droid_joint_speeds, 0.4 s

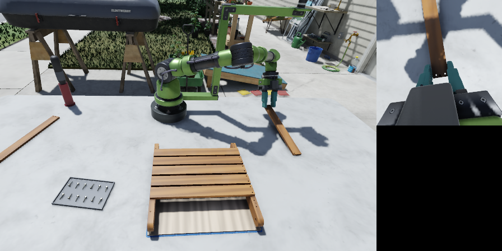R joints -56 67 73 90 -121 113 100, 20 477 61, 43 3 -90, 8 -100 0, 33. Camera 838 10 551, -80 8 -60, 7 100 5

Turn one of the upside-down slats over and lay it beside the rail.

[0.57, -0.31, 0.31, 0.07, 0.39, -0.10, -0.58, 0.66]
